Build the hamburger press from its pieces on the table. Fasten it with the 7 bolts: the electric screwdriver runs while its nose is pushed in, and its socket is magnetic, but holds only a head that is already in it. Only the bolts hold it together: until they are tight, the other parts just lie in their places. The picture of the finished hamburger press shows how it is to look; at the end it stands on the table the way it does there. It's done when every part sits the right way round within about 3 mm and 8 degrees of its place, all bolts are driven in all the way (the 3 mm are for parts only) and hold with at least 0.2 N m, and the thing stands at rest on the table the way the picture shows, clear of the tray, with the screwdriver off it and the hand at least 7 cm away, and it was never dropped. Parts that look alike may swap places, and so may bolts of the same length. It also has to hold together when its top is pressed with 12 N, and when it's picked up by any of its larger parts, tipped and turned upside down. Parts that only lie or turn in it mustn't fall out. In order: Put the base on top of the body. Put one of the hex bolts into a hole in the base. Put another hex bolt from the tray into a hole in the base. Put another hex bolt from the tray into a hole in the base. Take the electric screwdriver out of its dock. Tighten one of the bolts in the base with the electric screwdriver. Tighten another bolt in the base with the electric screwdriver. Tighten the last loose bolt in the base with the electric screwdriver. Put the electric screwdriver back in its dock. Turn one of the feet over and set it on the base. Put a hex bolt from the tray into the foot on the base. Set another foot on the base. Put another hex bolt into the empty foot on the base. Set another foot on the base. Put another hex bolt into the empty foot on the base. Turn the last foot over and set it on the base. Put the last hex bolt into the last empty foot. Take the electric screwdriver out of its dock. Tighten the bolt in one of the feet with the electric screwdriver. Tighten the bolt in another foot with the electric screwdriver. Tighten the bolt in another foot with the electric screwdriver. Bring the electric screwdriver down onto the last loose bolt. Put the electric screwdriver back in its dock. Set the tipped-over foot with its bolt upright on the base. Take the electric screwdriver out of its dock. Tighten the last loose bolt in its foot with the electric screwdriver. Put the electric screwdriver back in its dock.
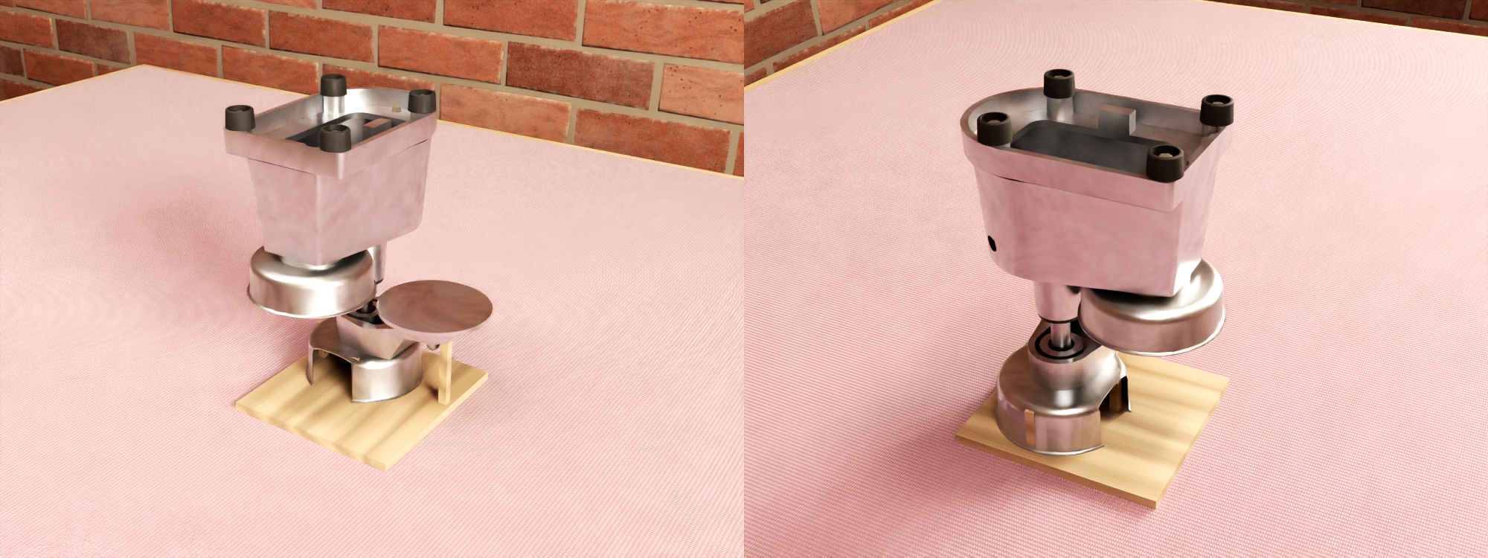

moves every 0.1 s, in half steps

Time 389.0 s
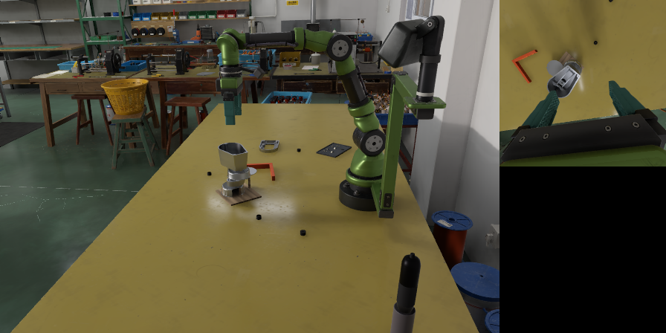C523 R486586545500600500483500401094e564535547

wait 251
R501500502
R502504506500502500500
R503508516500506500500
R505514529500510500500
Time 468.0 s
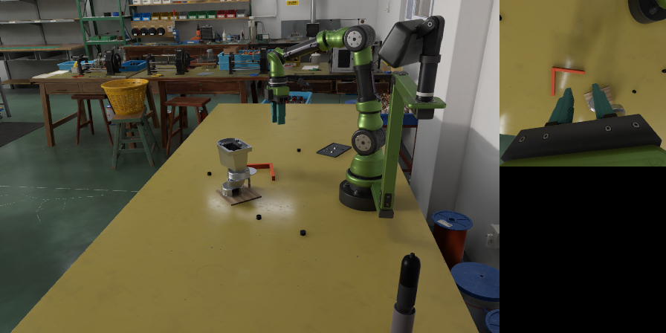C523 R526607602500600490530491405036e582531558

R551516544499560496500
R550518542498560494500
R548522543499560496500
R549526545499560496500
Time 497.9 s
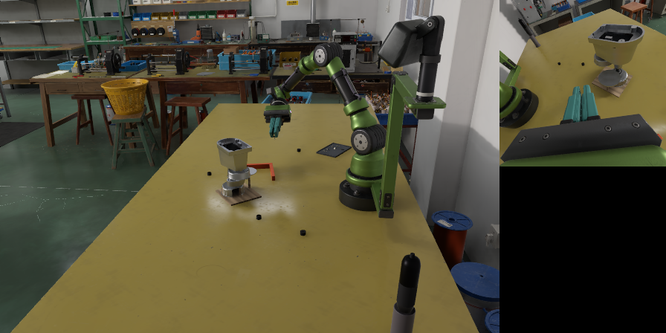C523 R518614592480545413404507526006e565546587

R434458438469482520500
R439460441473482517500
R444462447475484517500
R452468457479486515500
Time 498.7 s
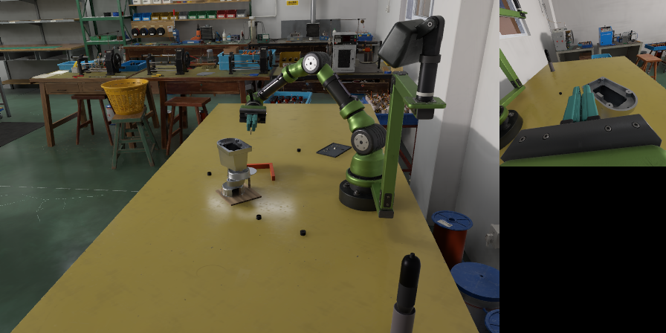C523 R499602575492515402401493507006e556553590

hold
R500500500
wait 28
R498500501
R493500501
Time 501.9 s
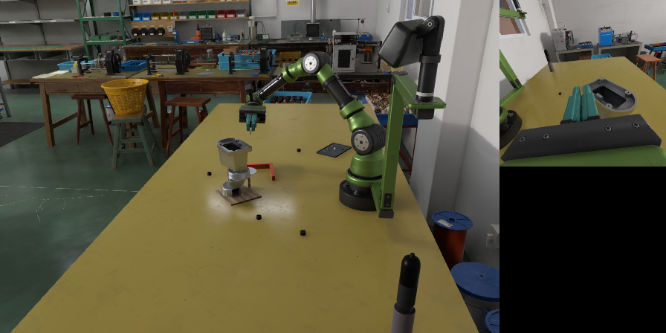C523 R499602575492516402401493507006e556553590

R484502500
R472504500
R458504503
R448504503
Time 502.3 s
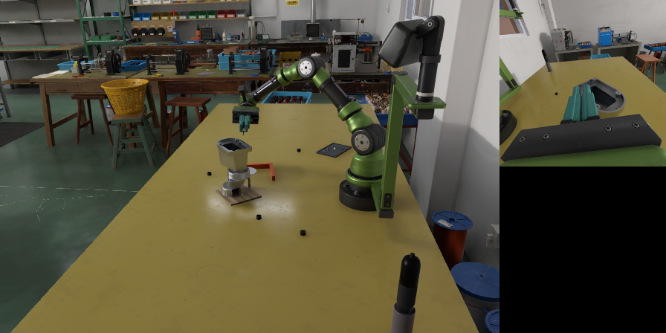C523 R491603575492516402400493507006e552556591

R443504502
R444504504
R448506503
R460510501499500498500
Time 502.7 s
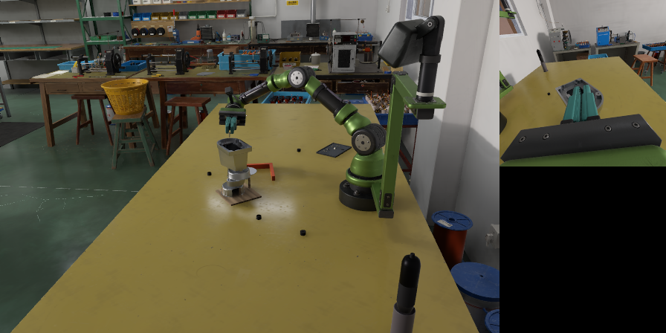C523 R480604576492516402400493507006e545564592

R473514501
R484516500
R494514499
R500510500
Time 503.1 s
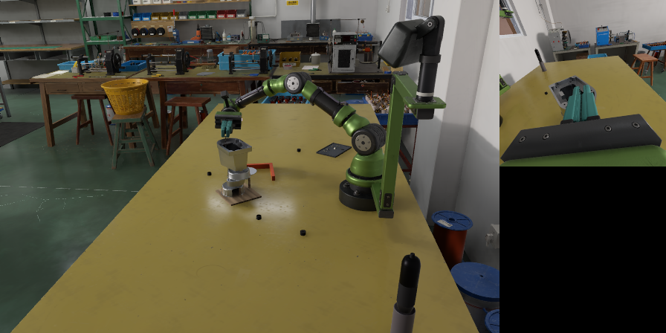C523 R477607576492515401400494507006e541569593

R500506500
hold
hold
R501500502
hold
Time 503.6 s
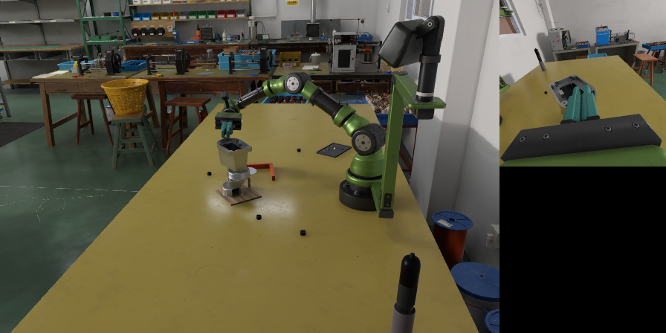C523 R477608576492515401400494507006e541569593

R500500500e509502511
hold
hold
hold
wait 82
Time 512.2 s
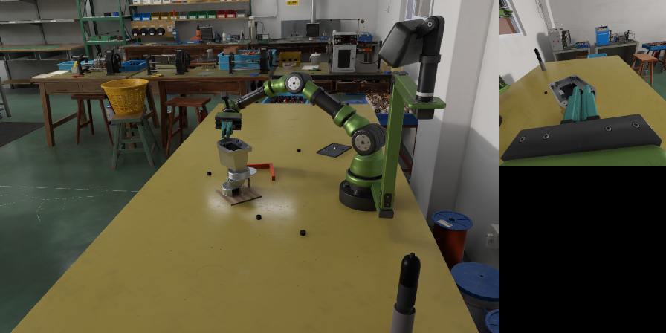C523 R477608576492515401400494507006e542569594

R500500500498500501500
hold
R500502500
R500504500498500501500
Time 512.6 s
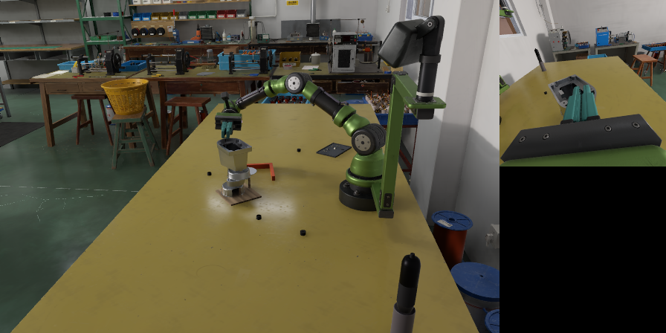C523 R477608576492515401400493507006e542570594

R500506500
R500506500
R500504500
hold
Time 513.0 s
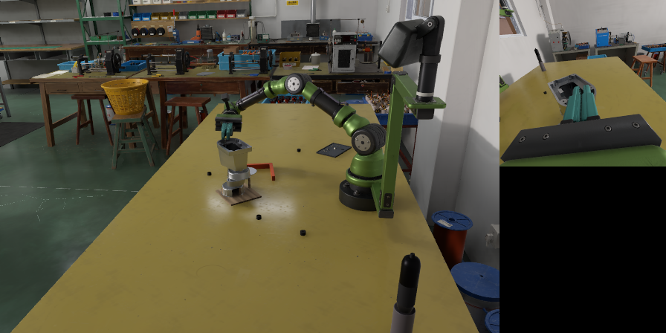C523 R477609576492514401401493507006e542570595

R500502500
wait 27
R500498500
hold
hold
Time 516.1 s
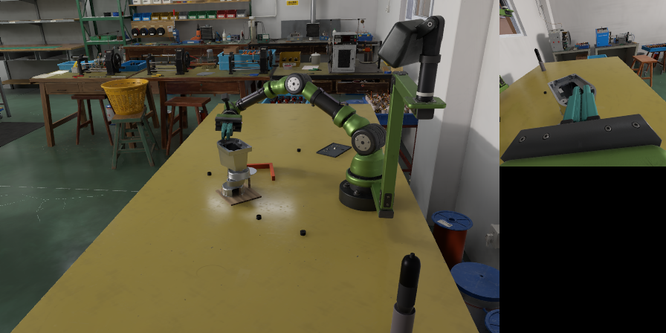C523 R477609576492514401401493507006e542570595

hold
R500500500499500498514
R500500500499500498504
R500500500500500500500
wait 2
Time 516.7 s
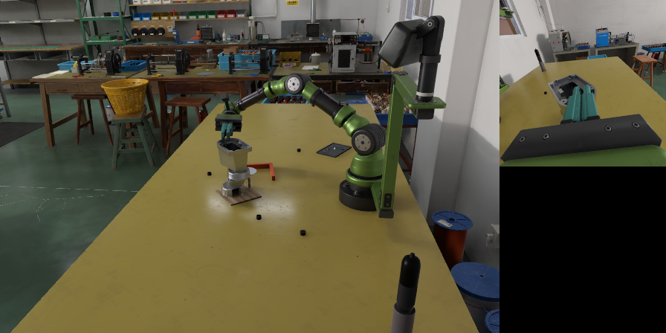C523 R477609576492514401400493507006e542571595

hold
hold
hold
hold
